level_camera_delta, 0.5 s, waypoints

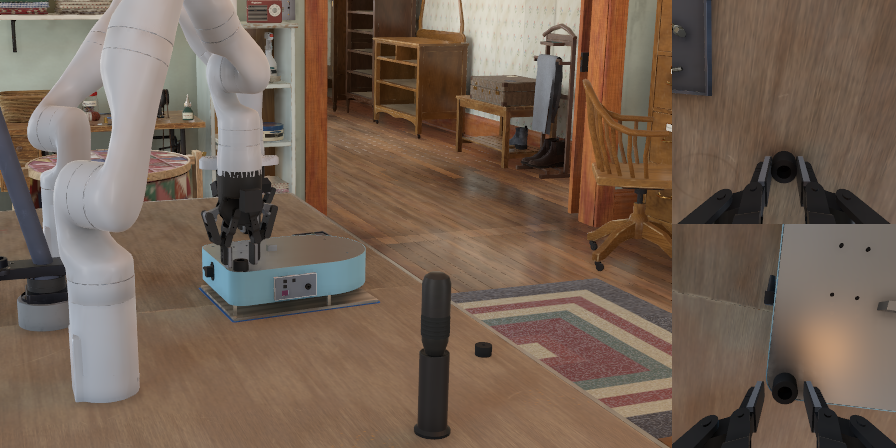R -162 447 1630, 0 100 0, 86 0 52, 42. L -199 532 2221, 0 100 0, -87 0 -50, 26. Camera 565, 0 24 97, 100 -1 0

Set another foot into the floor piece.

R558445476500502500500 L495439426500500500496
